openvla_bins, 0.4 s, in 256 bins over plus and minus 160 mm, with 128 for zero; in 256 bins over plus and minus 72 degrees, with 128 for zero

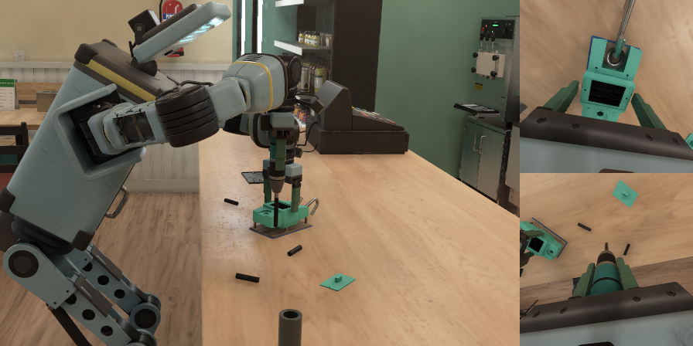R 43 -24 1338, -2 96 28, 10 28 -95, 37. L 60 86 1651, -3 96 27, 69 21 -69, 95. Base. Camera 578, 2 -97 -26

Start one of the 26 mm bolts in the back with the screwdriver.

133 113 194 141 128 129 0 125 103 151 128 115 124 128 128 128 128
